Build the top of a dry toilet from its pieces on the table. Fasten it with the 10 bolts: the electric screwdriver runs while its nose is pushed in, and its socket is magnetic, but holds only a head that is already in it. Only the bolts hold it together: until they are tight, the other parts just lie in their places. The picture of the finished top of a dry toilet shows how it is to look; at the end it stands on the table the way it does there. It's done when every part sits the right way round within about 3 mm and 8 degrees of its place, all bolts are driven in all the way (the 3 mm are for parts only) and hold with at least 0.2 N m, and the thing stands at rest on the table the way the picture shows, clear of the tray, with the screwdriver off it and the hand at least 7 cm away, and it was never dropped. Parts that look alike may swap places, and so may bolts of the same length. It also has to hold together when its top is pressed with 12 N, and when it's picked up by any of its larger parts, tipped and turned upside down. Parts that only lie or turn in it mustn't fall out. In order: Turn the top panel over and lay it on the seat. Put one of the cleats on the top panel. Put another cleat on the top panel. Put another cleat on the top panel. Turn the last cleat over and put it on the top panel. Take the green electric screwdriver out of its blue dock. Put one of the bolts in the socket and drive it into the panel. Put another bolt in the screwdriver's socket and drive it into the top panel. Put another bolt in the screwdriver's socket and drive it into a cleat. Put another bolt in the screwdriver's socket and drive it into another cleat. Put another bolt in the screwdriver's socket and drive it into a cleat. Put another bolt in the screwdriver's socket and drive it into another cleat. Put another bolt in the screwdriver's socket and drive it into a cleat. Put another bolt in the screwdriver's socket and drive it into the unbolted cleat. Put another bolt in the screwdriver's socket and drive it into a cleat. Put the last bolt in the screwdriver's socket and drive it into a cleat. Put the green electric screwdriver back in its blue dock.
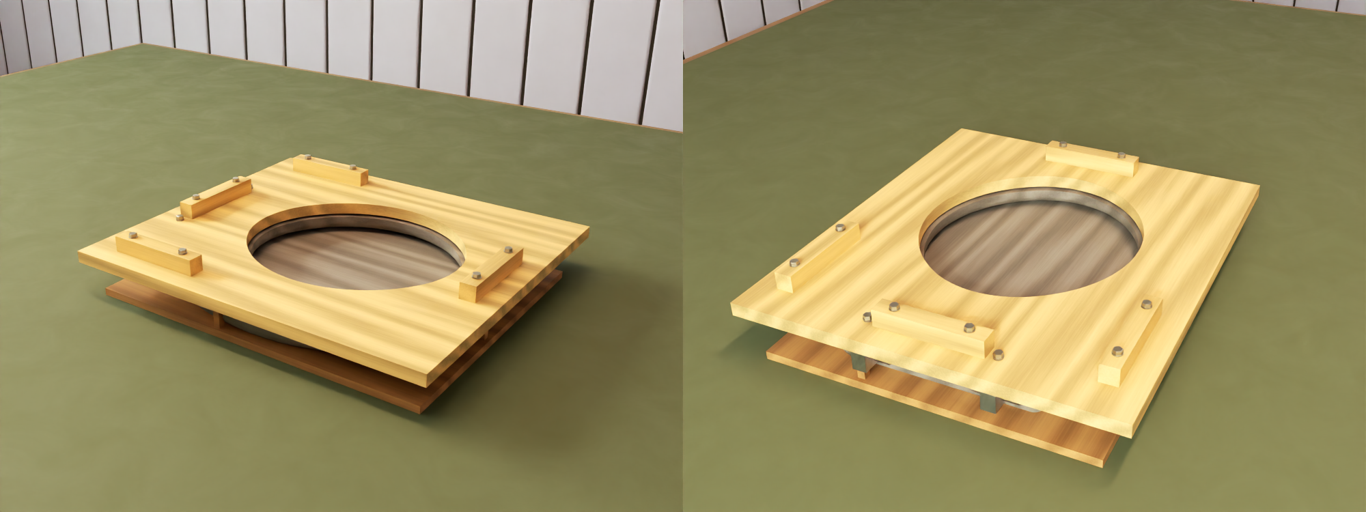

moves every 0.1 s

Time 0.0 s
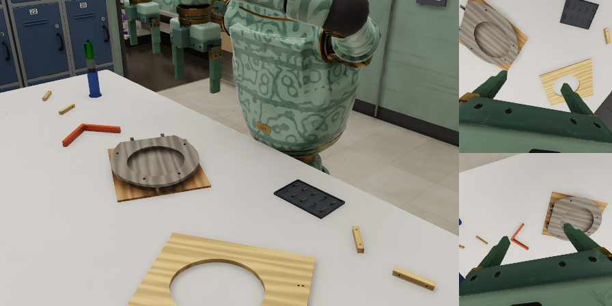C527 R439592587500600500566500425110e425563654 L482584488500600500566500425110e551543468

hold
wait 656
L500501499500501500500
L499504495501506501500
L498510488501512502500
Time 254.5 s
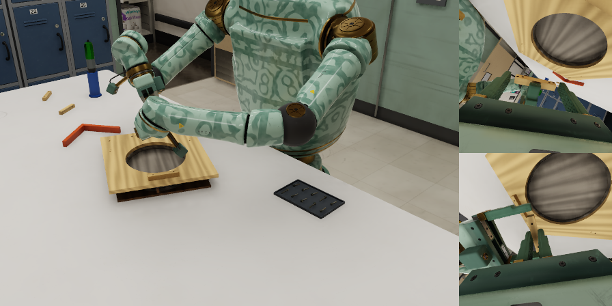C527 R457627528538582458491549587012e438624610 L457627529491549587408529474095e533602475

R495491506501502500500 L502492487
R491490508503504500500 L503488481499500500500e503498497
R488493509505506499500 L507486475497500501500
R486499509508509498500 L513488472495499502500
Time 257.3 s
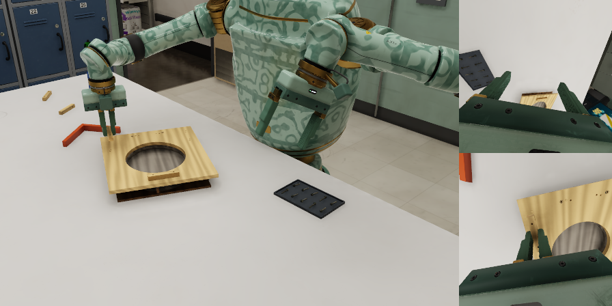C527 R417643548501600499595499532012e423601619 L526606463460590485415457468095e618574468

R499516501
R500511500
R500505500
hold
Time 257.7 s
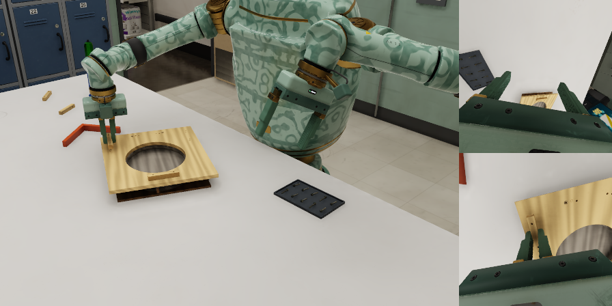C527 R416648548500600500595500530012e425604619 L526606463460590485415457468095e617574468

hold
R500500501
hold
hold
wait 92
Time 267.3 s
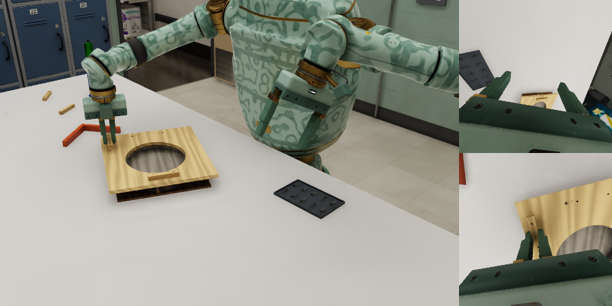C527 R416648548500600500595500530012e425604619 L526606463460590485415457468095e617574468

R500501500499500499500
R500503500
R500504500
R500503500
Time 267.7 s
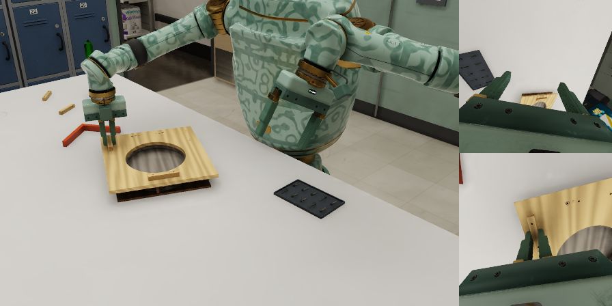C527 R416649548501600499595499530012e425605619 L526606463460590485415457468095e617574468

R501502500
R501502501
hold
hold
hold
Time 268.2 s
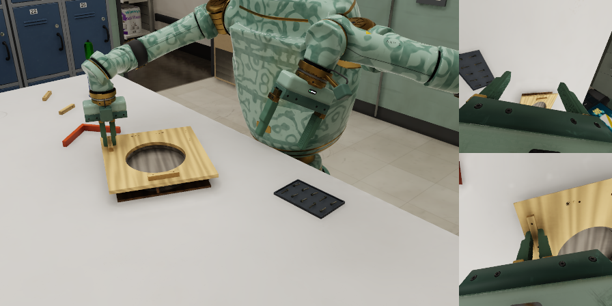C527 R416650548500600499595500530012e425605620 L526606463460590485415457468095e617574468

hold
hold
Re497493502
hold
hold
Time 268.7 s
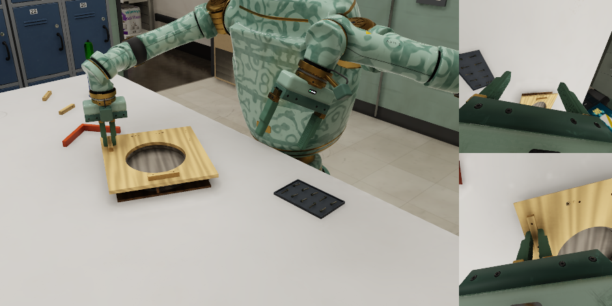C527 R416650548501600499595500530012e424603620 L526606463460590485415457468095e617574468

hold
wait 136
R500500500499500500514
hold
hold
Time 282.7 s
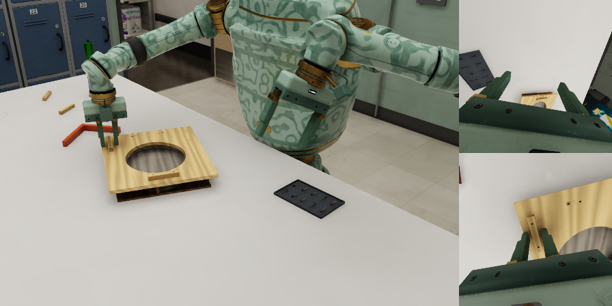C527 R416650548501600498595500530026e424603620 L526606463460590485415457468095e617574468

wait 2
R501495500
R500490501
R499484503
R496481507501498500500
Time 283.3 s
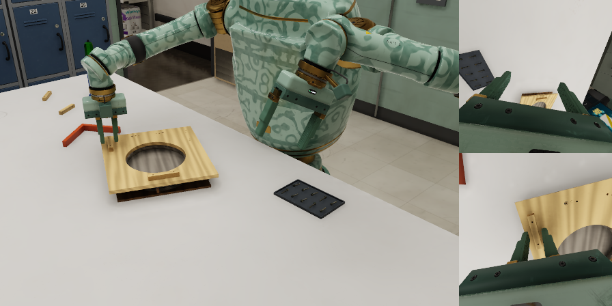C527 R416647549500600498595500530026e423601621 L526606463460590485415457468095e617574468

R491481514500496500500
R486485521500493500505
R480492531500491500500
R476497537500489500529
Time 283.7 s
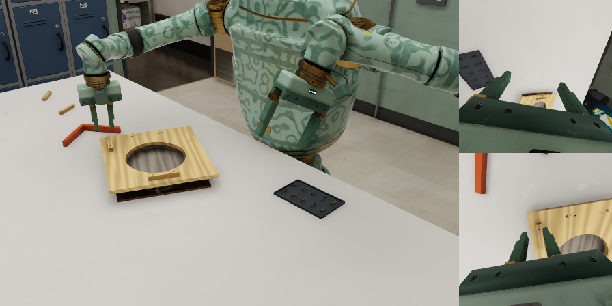C527 R410641557500600498592500538031e422597628 L526606463460590485415457468095e617574468

R474501541500488500500
R473502541501488500529
R473503541501488500500
R473503542500488500506e506502529
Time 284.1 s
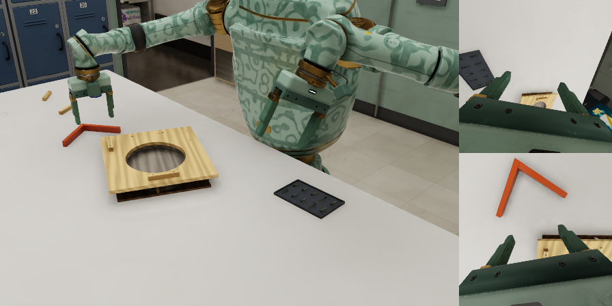C527 R400641574501600499584500554088e423597641 L526606463460590485415457468095e617574468

R472504542500487501500
R472505542500487501500
R473504542501488501500
R474504542501488500500
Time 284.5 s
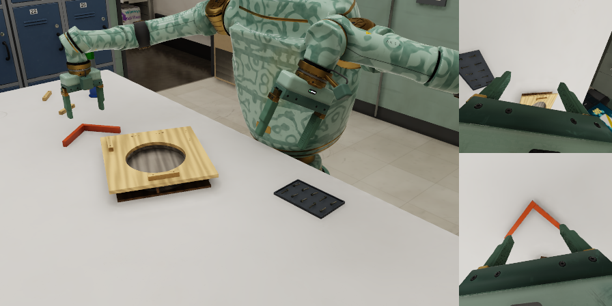C527 R388643592500600499573501568094e426597652 L526606463460590485415457468095e617574468

R473504541500488500500
R472504541500488500500
R472504542500488501500
R472505541500487501500
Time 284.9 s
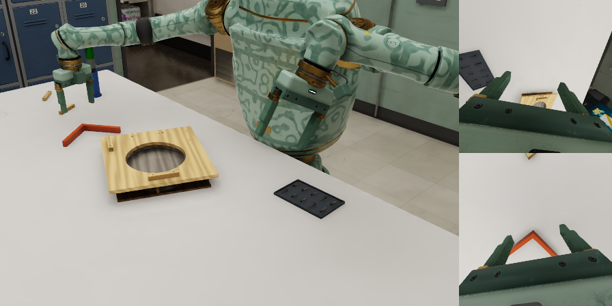C527 R377645609501600499560501580094e429596659 L526606463460590485415457468095e617574468

R472505542500487501500
R472505541501487501500
R473505541501488501500
R474506539501488501500
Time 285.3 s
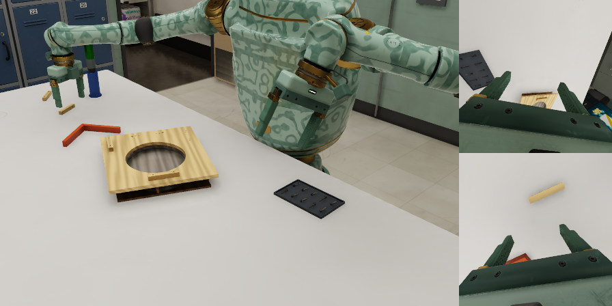C527 R365647626501600499544501590094e429595659 L526606463460590485415457468095e617574468

R477508534500489501500
R481510528500491501500
R487514519501494501500
R492514511501497501500
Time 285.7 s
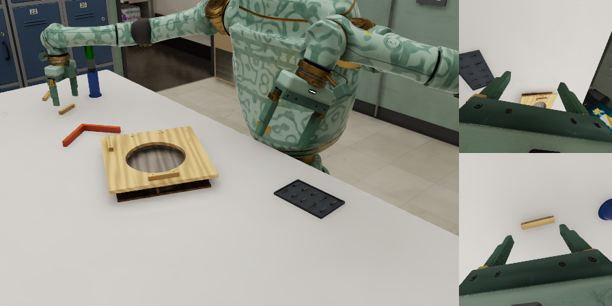C527 R357652639501600499532501595094e428596655 L525606463460590485415457468095e617574468

R496512504
R498508501
R500504500
hold
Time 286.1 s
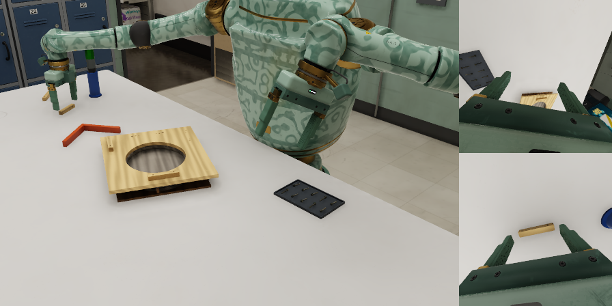C527 R356656640500600499531501595094e427598654 L526606463460590485415457468095e617574468

hold
hold
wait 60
R500501501
R500503501
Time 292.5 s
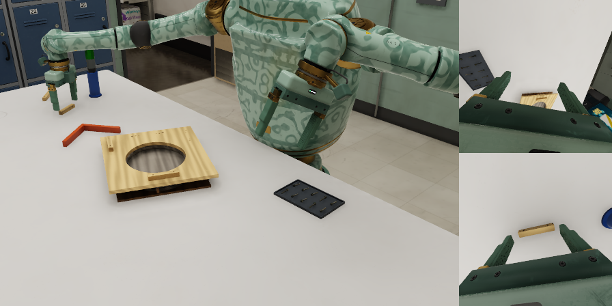C527 R356656640500600499532501595094e427598654 L526606463460590485415457468095e617574468

R500506501
R501509501500499500500
R501510501
R500508500
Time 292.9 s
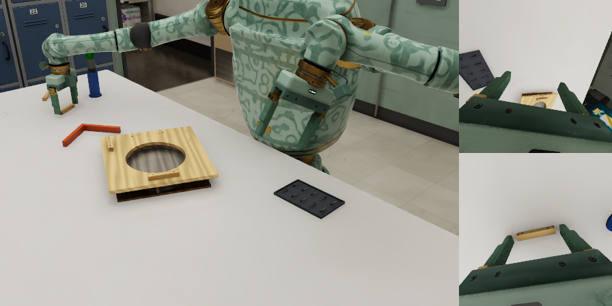C527 R356660640500600499531501595094e427599653 L526606463460590485415457468095e617574468

R500506500
hold
R501501501
R500500501500500500472
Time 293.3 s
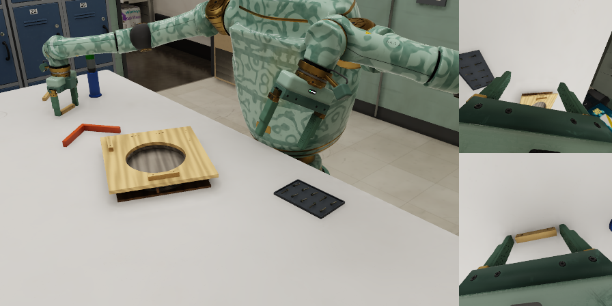C527 R356661640500600499531501595094e427600652 L526606463460590485415457468095e617574468

hold
hold
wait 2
R501496500
R501492500
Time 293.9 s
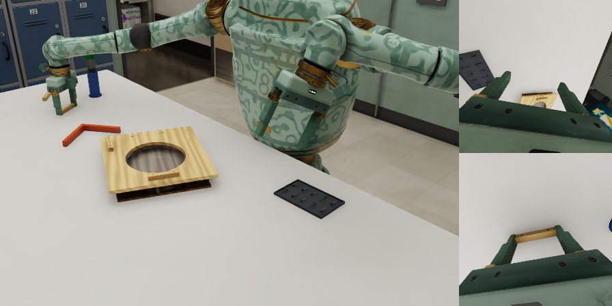C527 R356661640500600499531501595077e427599652 L526606463460590485415457468095e617574468

R501484500
R500476500
R500467500
R500460500
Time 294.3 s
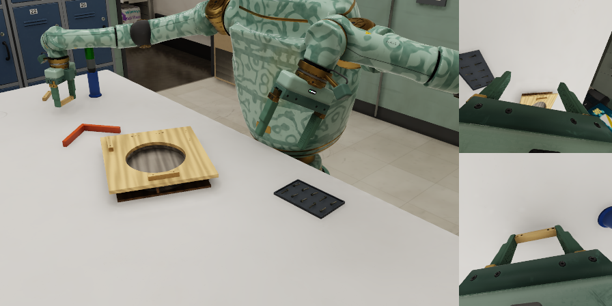C527 R356654640500600499531501595077e427596655 L525606463460590485415457468095e617574468

R500454501
R501451500
R501449500
R501448500
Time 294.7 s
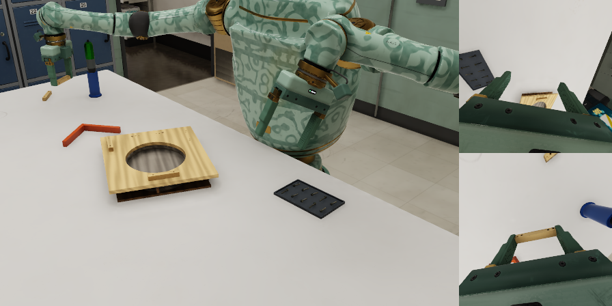C527 R356632640500600499531501595077e426589656 L526606463460590485415457468095e617574468

R501452500
R500459501
R500470501
R500481500
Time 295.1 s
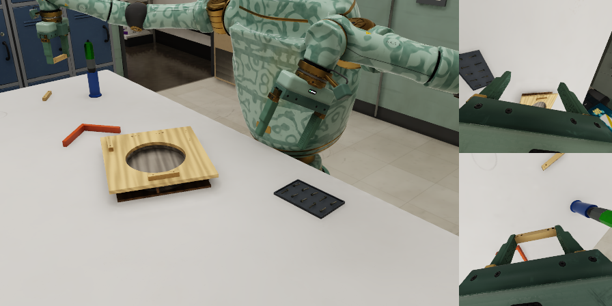C527 R356615640500600499531501595077e424582654 L526606463460590485415457468095e617574468

R501491500
hold
hold
R500500500
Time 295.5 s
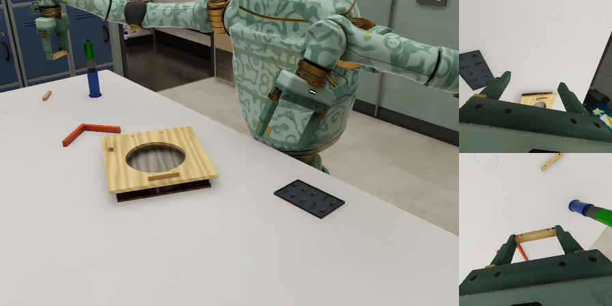C527 R357613640500600499531500595077e424581653 L526606463460590485415457468095e617574468

hold
hold
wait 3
B500497500
B500491500
